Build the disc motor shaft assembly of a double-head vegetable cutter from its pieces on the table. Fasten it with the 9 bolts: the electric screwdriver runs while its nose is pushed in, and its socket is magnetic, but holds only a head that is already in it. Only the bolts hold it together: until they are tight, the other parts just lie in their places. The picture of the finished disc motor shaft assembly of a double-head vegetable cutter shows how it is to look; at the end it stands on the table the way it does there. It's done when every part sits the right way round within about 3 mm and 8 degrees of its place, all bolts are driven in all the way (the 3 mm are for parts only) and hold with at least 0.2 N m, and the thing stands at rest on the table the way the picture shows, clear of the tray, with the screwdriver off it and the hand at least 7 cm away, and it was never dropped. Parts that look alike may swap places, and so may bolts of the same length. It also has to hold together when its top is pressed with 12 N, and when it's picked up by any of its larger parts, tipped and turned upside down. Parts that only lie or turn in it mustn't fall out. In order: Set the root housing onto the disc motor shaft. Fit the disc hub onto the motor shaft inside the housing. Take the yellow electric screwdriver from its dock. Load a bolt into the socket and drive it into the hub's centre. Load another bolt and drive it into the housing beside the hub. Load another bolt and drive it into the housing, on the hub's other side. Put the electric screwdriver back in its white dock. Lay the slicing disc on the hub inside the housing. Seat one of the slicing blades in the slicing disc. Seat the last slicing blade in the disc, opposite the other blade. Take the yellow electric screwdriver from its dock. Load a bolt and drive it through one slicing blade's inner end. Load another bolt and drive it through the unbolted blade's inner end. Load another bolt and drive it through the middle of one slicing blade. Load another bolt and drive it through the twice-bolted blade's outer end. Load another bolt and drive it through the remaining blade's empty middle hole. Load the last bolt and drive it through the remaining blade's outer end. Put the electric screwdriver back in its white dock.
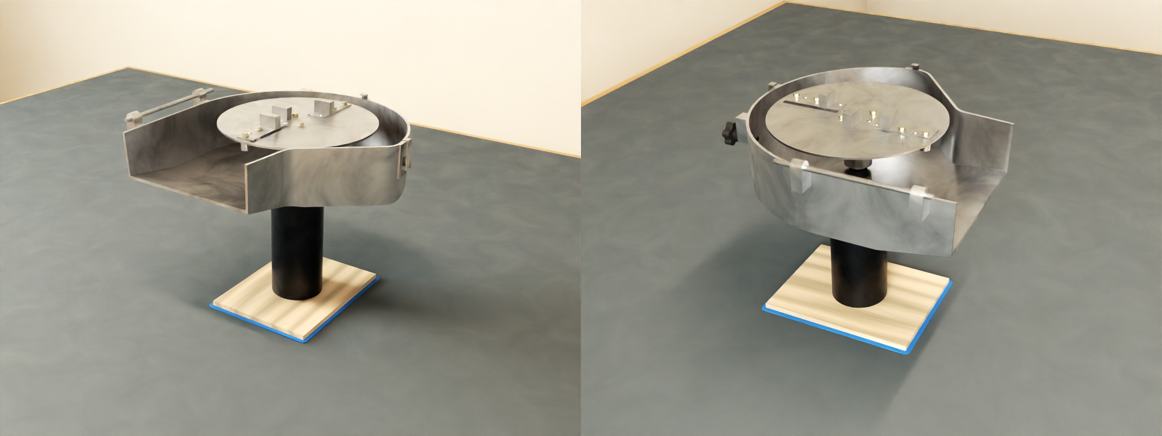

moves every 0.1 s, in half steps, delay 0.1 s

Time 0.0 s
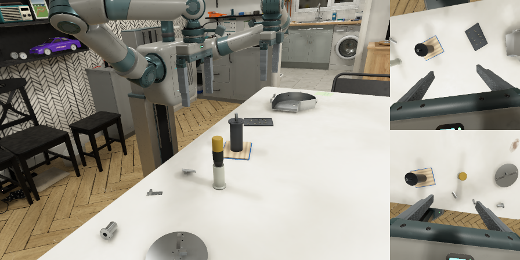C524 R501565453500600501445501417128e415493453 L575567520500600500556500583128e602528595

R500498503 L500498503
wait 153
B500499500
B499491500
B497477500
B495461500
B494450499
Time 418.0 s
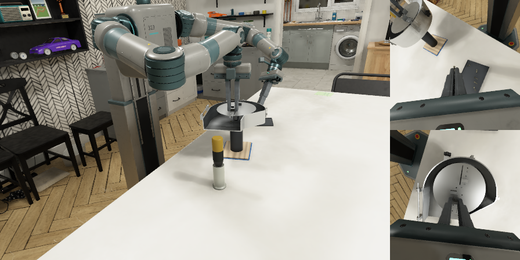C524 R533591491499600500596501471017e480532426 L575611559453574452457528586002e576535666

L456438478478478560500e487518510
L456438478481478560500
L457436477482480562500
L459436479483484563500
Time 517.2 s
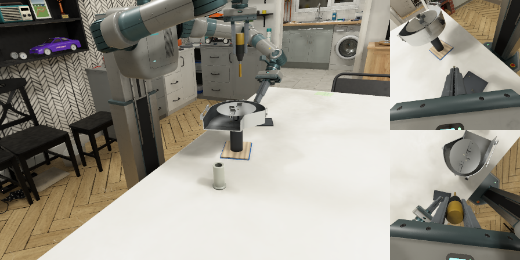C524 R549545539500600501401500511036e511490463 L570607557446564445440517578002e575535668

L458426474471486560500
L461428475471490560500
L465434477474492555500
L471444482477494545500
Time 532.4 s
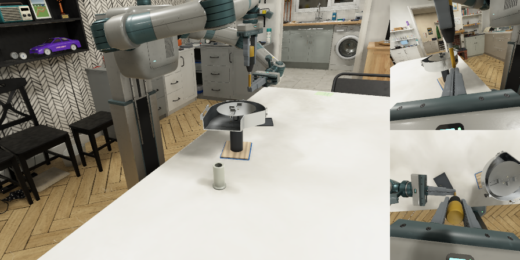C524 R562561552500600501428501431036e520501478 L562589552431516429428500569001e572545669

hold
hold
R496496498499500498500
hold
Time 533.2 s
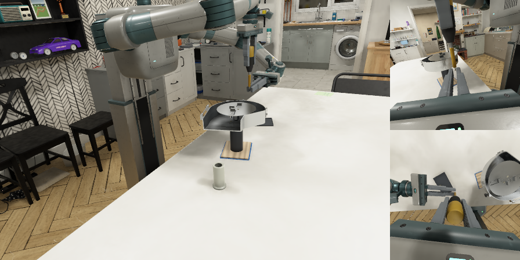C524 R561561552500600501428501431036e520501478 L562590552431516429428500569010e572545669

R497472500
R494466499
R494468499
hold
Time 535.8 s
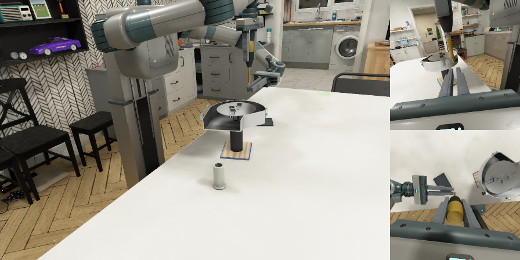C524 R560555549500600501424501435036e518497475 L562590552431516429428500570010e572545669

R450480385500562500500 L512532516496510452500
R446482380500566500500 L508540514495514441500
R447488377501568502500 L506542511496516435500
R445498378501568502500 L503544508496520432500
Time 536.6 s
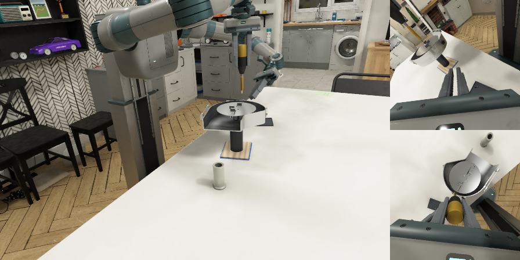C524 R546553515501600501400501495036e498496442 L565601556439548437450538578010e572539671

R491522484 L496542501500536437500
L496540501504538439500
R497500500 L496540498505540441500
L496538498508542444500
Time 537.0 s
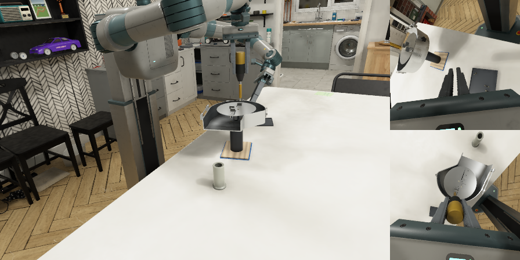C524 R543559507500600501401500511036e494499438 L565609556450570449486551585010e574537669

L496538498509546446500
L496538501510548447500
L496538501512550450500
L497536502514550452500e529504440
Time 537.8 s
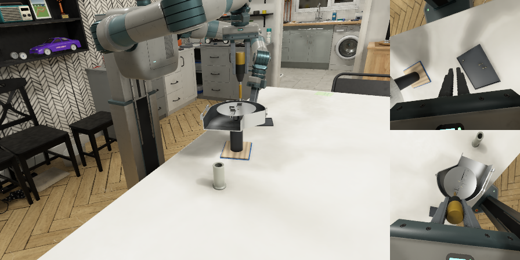C524 R543559507500600501401500511036e494499438 L564622556479596479557529577010e583538653

L500536503525552466500
L501536504523546470500
L501532502517532479500
L501526502
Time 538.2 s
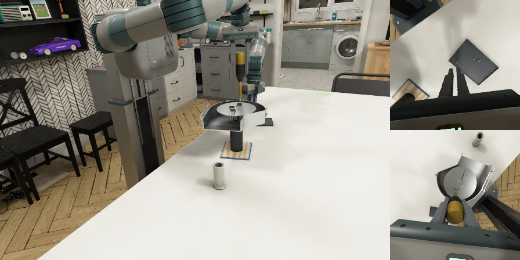C524 R543559507500600501401500511036e494499438 L565629557495600495581506558010e586541640

L498516501
L498508501
hold
hold
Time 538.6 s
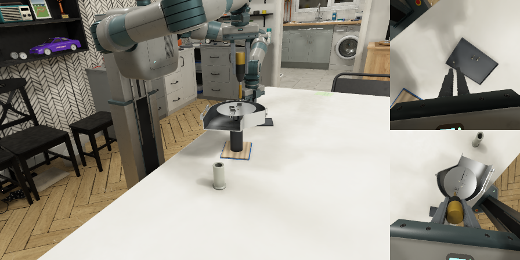C524 R543559507500600501401500511036e494499438 L565632557500600500585500552010e587543636

hold
hold
hold
R497496500
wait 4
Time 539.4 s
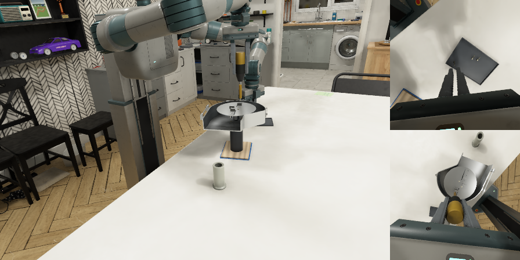C524 R543559507500600501401500511036e494499438 L565633557500600500585500552010e587543636

hold
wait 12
L497498500500500500503
R497506502 L492502506500502500500
R498518507 L485506514500502500487
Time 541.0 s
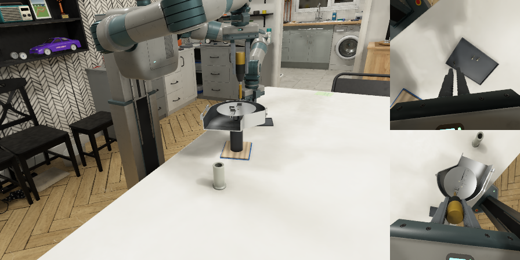C524 R543559507500600501401500511036e494499438 L565633557500600500585500552013e587543636

R499524508 L479510521
R501518504 L477510523499504498500
R500508503 L479512519
R497500502 L486512511
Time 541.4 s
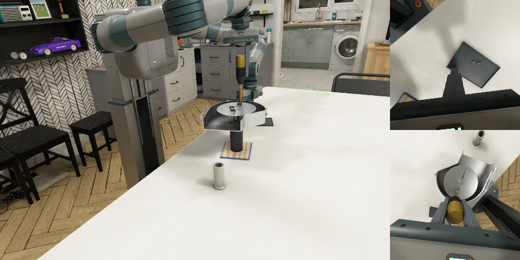C524 R544563508500600501401500511036e495501439 L563634560500600500586500551000e586544638

R494498502 L492512503
L497508500
R494498499 L497506500
R495498496 L497506500
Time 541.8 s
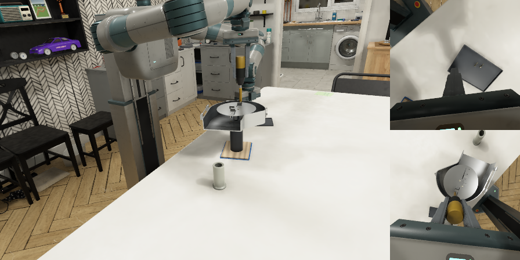C524 R544563509500600501401500511036e495501439 L561636561500600499586500550000e585545639

R498498497
L497502500
R500498500
hold
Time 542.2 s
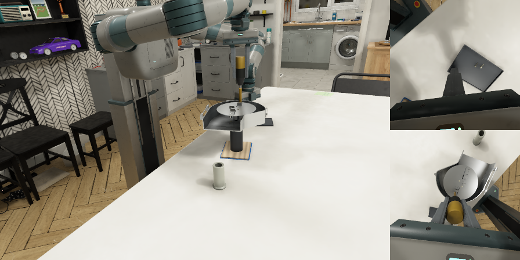C524 R544563508500600501401500511036e495501438 L561637561500600499586500550000e585545639

R498498501
hold
R496500501
R496500501
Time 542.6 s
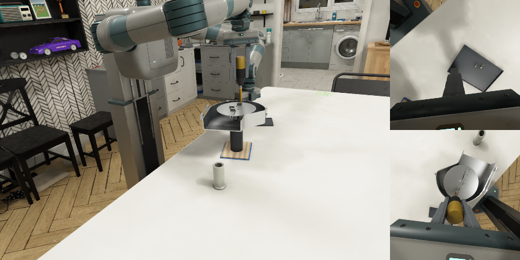C524 R544564508500600501401500511036e495501439 L561637561500600499586500550000e585545639

R497502500
R497500500
hold
hold
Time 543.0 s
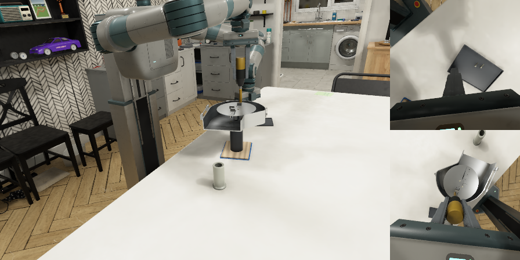C524 R544564508500600500401500511036e496502439 L561637561500600499586500550000e585545639

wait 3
R497500500 L498502507
R497506500 L499502516
R496510501 L500502523
R496512501 L499502526
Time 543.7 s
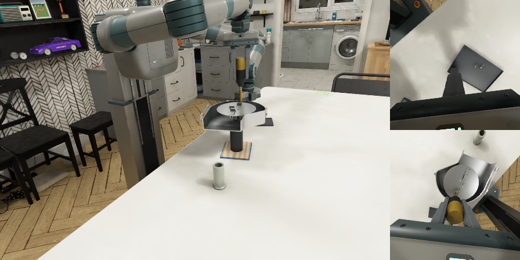C524 R544564508500600501401500511036e496502438 L561637561500600499586500550000e585545640

R497512502 L499502528
R497514500 L498502527
L499502528
R497510500 L499502526
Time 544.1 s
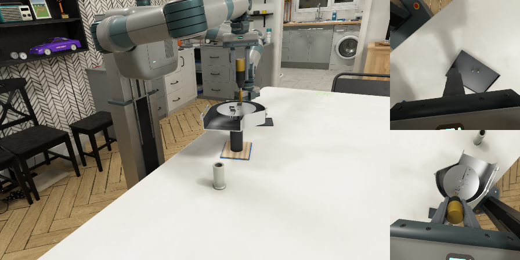C524 R544566508501600500401501511036e496503439 L562637566500600499586500550000e584544644

L500498520
L498492511503500500514
L502486496503500500508
L506480478500500500505e512488476
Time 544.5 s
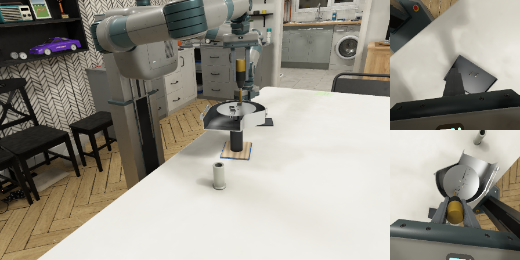C524 R544566508500600500401500511036e496503438 L562637569500600499586500550005e583544647

L512478466500500500500
L512478463
R496508501 L509482473
L503488485
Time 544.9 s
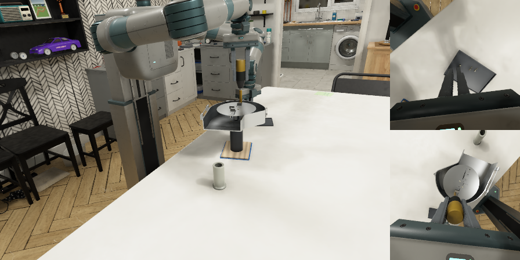C524 R544566508500600500401500511036e496503438 L563634565500600500586500550010e585542644

hold
hold
hold
hold
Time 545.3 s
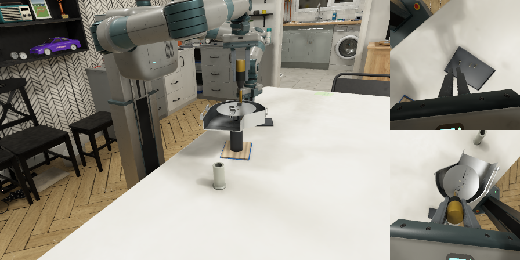C524 R544566508500600500401500511036e496503439 L564633564500600500586500550010e586541642

R497508500
hold
hold
hold
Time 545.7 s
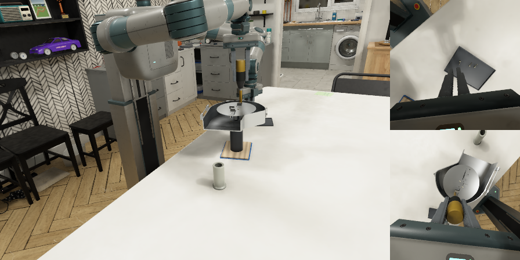C524 R544566508500600500401500511036e496504438 L564632563500600500586500550010e586541642

hold
hold
hold
hold
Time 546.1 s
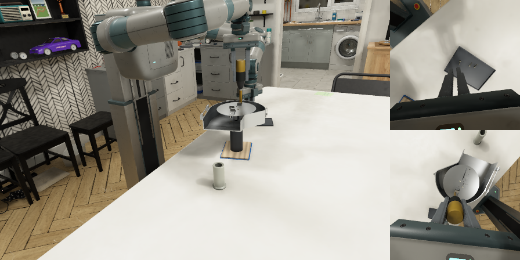C524 R544567508500600500401500511036e496504438 L564632563500600500586500550010e586541642

R496508501
hold
hold
hold
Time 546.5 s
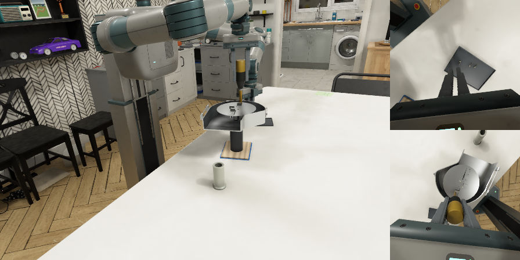C524 R544567508500600500401500511036e496504438 L564632563500600500586500550010e586541642

hold
hold
hold
hold
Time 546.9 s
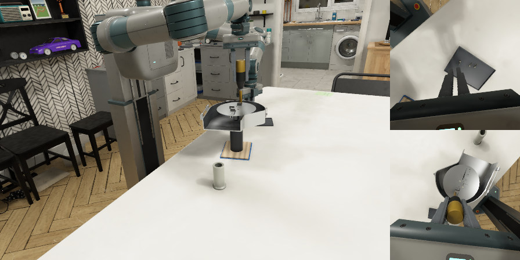C524 R544567508500600500401500511036e496504438 L564632563500600500586500550010e586541642

hold
hold
hold
hold
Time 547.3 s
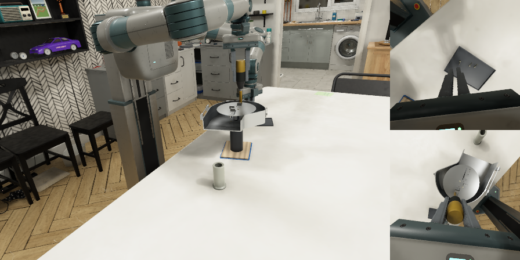C524 R544567508500600500401500511036e496504438 L564632563500600500586500550010e586541642

hold
R497508500
hold
hold
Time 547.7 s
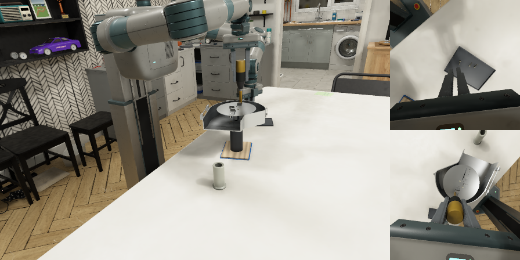C524 R544567508500600500401500511036e496504438 L564632563500600500586500550010e586541642

hold
R496506501
hold
hold
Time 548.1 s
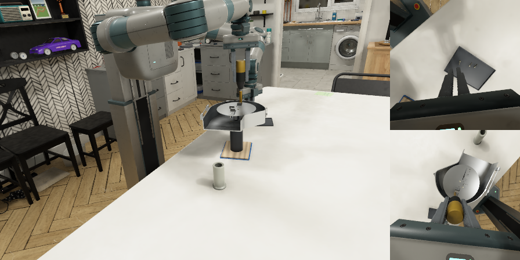C524 R544567508500600500401500511036e496504438 L564632563500600500586500550010e586541642

hold
hold
R497508500502502499500
hold
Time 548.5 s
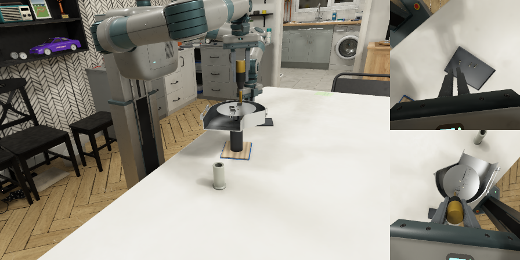C524 R544567508500600500401500511036e496504438 L564632563500600500586500550010e586541642

hold
hold
hold
hold
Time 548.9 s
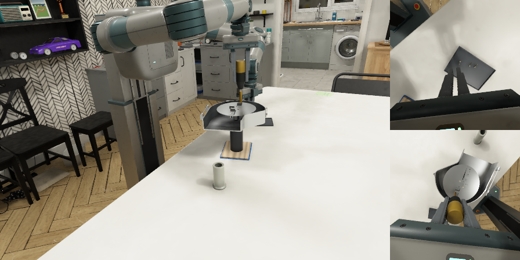C524 R544567508500600501401500511036e495504438 L564632563500600500586500550010e586541642

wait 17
R496506501
R496498501 L500498503500514500500
R496486501 L504498509500532500500
R496468501 L508498514500550500500
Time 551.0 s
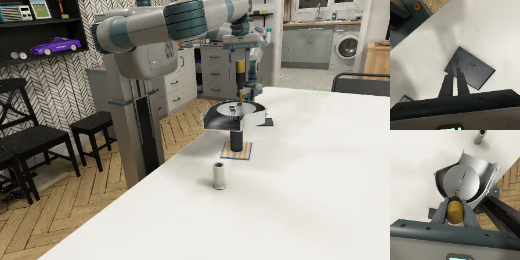C524 R544567508501600500401501511036e495504438 L564633563500600500587500549010e586541642

R496454501 L511498517500558500500
R499434516 L508498514500548500500
R503426533e517450529 L503498508499530498500
R509428564
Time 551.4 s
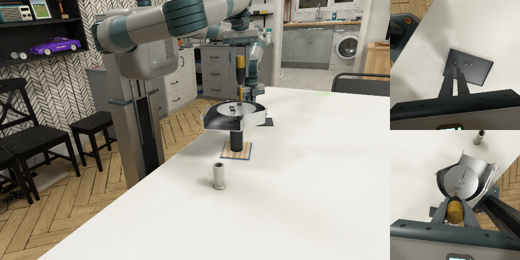C524 R544561509501600501401501511036e495500438 L566633566500600500597500523010e586539644

R514432590
R515442612
R515450622
R514460610
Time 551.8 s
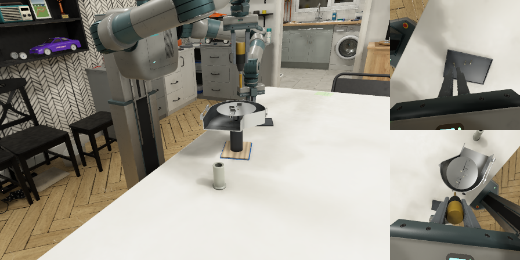C524 R546551521500600501401500511036e502492449 L566633566500600499599500517010e586539645

R509470591
R505480559
hold
R498494511
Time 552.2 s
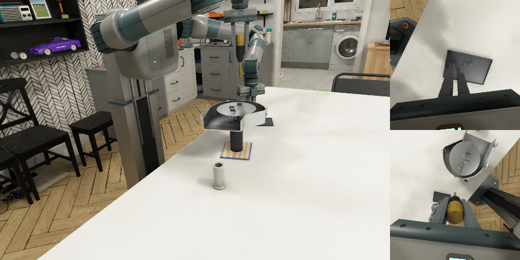C524 R548545537500600501401500511036e509487462 L566633566500600499598500517010e586539645

hold
hold
hold
hold
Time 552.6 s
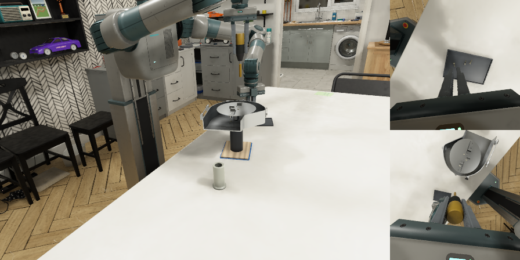C524 R549545539501600501401501511036e510487463 L566633566500600499598500517010e586539644

hold
hold
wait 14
L497502502502494499504
L498514507502484499500
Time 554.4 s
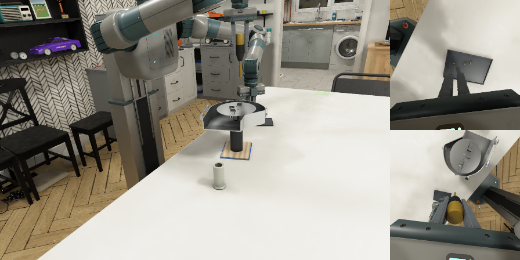C524 R549545539501600501401501511036e510487463 L566633566500600499598500517010e586539645

L497524510502478499497
L498524507
L498520504
L498514501
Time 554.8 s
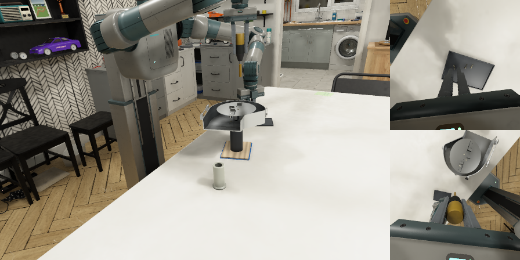C524 R549545539501600501401501511036e510487463 L566636567501600500596499526012e585541645

L497510500
L497506500
L497504500
L497504500
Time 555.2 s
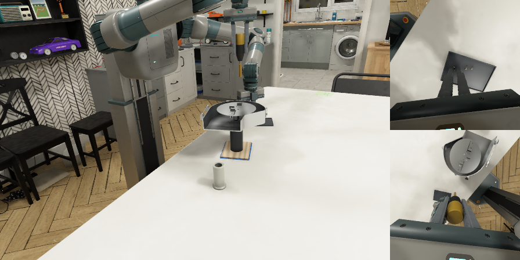C524 R549545539501600501401501511036e510487463 L566638567501600500596499527012e585542645

hold
hold
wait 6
L497502500500500500488
hold
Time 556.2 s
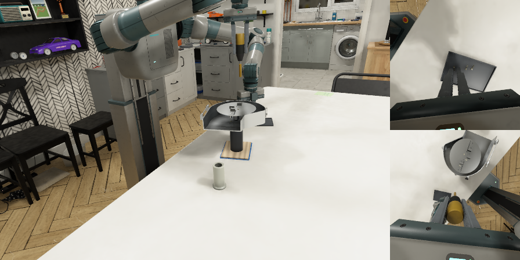C524 R549545539501600501401501511036e510487463 L566638567501600500596499527012e585542645

hold
hold
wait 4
L500494500
L500482500
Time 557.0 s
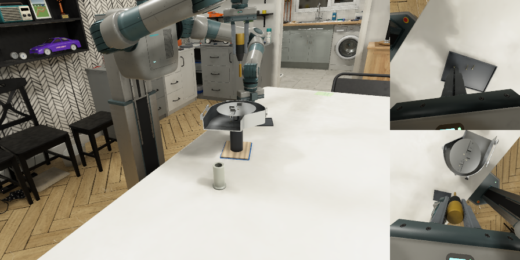C524 R549545539501600501401501511036e510487463 L566639567500600500596500527002e585542645

L497468500497494502500
L495456496493484508500
L492454493489472516500
L493454490484460522500
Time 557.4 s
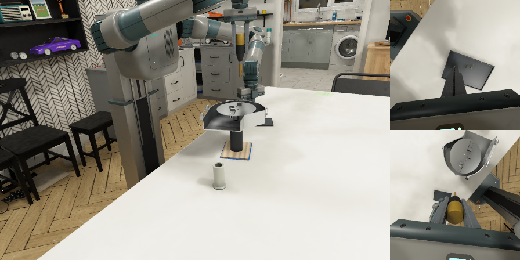C524 R549545539501600501401500511036e510487463 L566634567498600498595502532002e585540646

L492458486481450527500
L492460486479446531500
L491460484481444535500
L491460484482446539500e479482549
